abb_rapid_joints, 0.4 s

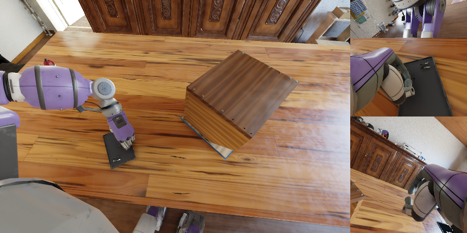R joints 29 60 12 121 49 -52 27, 539 -350 303, 51 12 -85, 86 0 52, 1, tips 18 35 107, 18 59 108, 6 43 74, -10 40 66. L joints 70 74 -83 107 110 -68 -95, 249 278 14, -20 6 -98, 45 89 -4, 0, tips 18 -38 106, 19 -51 107, 6 -44 69, -10 -41 61. Torso joints 432. Base. Head 21 59. Camera 149 24 538, 48 18 -86, 35 -94 0
T_ROB_R: MoveAbsJ [29.2,60.3,12.4,120.9,49.1,-52.2,26.5], vmax, fine, tool0;
T_ROB_R: g_MoveTo 1.3;
T_ROB_R: Set_thumb [17.6,34.9,106.6];
T_ROB_R: Set_index [18.2,59.2,107.8];
T_ROB_R: Set_middle [5.9,43.2,73.9];
T_ROB_R: Set_ring [-10.0,39.9,65.9];
T_ROB_L: MoveAbsJ [70.1,74.2,-83.4,107.1,109.6,-68.4,-94.6], vmax, fine, tool0;
T_ROB_L: g_MoveTo 0.0;
T_ROB_L: Set_thumb [18.0,-37.8,105.7];
T_ROB_L: Set_index [19.2,-51.1,107.4];
T_ROB_L: Set_middle [6.5,-43.7,69.3];
T_ROB_L: Set_ring [-9.9,-41.4,61.4];
Set_torso [432.1];
Set_base [0.0,0.0,0.0];
Set_head [20.7,59.4];

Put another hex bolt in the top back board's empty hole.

T_ROB_R: g_MoveTo 1.5;
T_ROB_R: Set_thumb [17.6,34.6,106.1];
T_ROB_R: Set_index [18.8,59.6,107.8];
T_ROB_R: Set_middle [6.2,43.4,73.7];
T_ROB_R: Set_ring [-10.0,39.8,65.9];
T_ROB_L: MoveAbsJ [71.6,76.7,-81.7,110.6,110.6,-70.6,-92.5], vmax, fine, tool0;
T_ROB_L: Set_thumb [18.0,-38.1,105.8];
T_ROB_L: Set_index [19.2,-50.2,106.9];
T_ROB_L: Set_middle [6.3,-43.5,69.7];
T_ROB_L: Set_ring [-9.9,-40.4,62.4];
Set_base [-0.1,0.0,0.0];
